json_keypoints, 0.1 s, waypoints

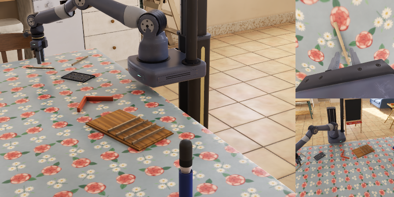R 496 -503 44, 0 0 -100, -59 -80 0, 33. Base. Camera 936 1789 773, -39 -83 -40, -90 44 -3
{"arm": {"points": [495.4, -503.5, 163.6, 511.6, -482.3, 43.7, 480.2, -524.7, 43.5]}, "base": [0.0, 0.0, 0.000]}

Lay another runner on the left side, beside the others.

{"arm": {"points": [495.9, -504.7, 164.5, 510.6, -483.9, 44.6, 481.0, -523.8, 44.3]}, "base": [0.2, -0.6, 0.000]}
